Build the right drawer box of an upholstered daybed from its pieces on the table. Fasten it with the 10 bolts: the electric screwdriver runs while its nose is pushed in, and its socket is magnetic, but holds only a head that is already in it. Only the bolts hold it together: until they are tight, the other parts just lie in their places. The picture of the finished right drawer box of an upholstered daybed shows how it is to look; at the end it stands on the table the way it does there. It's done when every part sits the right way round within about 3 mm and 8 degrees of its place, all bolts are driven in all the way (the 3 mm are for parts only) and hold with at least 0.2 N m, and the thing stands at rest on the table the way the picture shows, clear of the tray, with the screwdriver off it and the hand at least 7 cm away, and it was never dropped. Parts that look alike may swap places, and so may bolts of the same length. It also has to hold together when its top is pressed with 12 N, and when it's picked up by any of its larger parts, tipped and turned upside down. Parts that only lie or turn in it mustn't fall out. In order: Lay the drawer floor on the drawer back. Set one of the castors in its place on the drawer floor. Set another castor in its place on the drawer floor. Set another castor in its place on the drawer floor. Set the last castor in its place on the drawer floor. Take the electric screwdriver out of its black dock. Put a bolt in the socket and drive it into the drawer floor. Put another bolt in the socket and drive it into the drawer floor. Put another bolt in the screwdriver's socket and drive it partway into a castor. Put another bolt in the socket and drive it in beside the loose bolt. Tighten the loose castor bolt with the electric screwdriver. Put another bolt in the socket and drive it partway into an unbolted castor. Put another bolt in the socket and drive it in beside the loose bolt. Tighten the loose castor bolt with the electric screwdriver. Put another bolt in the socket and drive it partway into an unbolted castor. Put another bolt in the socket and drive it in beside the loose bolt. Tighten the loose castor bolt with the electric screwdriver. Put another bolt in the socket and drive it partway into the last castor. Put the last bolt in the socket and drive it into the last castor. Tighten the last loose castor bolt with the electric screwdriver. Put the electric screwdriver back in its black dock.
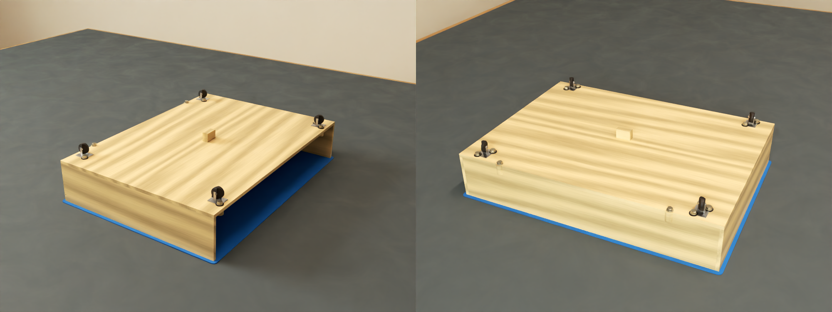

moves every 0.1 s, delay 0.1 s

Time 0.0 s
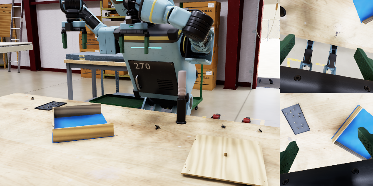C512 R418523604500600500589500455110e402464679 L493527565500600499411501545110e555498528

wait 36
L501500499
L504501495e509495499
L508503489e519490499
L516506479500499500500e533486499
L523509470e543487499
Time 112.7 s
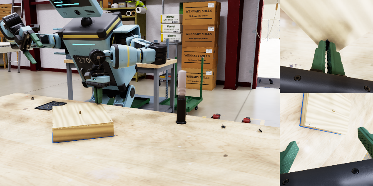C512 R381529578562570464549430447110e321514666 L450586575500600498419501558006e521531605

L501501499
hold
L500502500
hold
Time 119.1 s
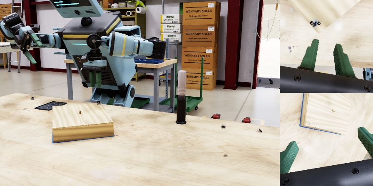C512 R381529578562570464549430447110e321514666 L445568583500600499419501558029e519525604

L500500500
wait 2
B500502500
B500506500
B500510500
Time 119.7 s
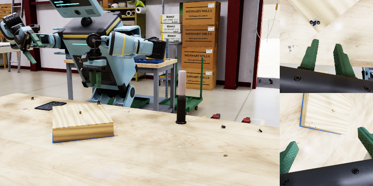C512 R381529578562570464549430447110e322514666 L445568583500600499419501558029e519524603

B500514500
B500518500
B500522500
B500525500
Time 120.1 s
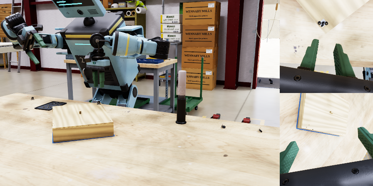C512 R386529576562570464549430447110e327514664 L451568580500600499419501558029e525524601

B500528500
B500531500
B500533500
B500534500
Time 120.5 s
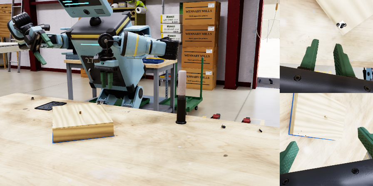C512 R397529570562570464549430447110e338514658 L462568574500600499419501558029e536524595

B500536500
B500537500
B500537500
B500537500
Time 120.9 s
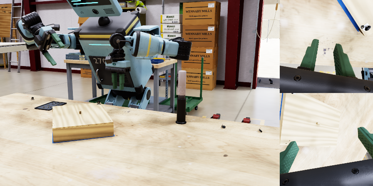C512 R411529563562570464549430447110e352514651 L476568567500600499419501558029e550524588

B500536500
B500535500
B500534500
B500533500
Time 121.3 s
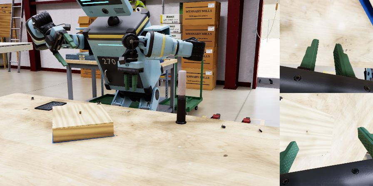C512 R426529555562570464549430447110e366514643 L490568560500600499419501558029e564524580

B500530500
B500527500
B500524500
B500521500
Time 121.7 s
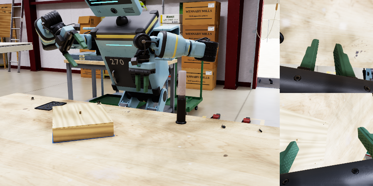C512 R438529549562570464549430447110e378514637 L503568553500600499419501558029e576524574

B500517500
B500514500
B500510500
B500505500
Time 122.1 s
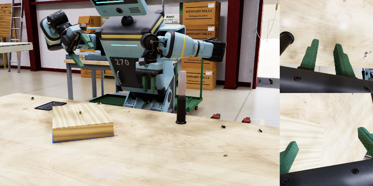C512 R445529545562570464549430447110e386514633 L510568550500600499419501558029e583524570

hold
hold
hold
hold
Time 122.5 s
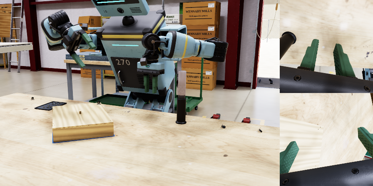C512 R446529545562570464549430447110e387514633 L511568549500600499419501558029e584524570

hold
hold
hold
hold
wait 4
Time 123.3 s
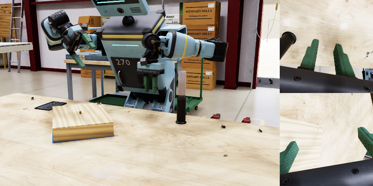C512 R446529545562570464549430447110e387514633 L511568549500600499419501558029e584524570

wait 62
R498501502500500500460
R494503507500500501460
R488507513501499503460
R479513522502498504460
R471517529502498505460
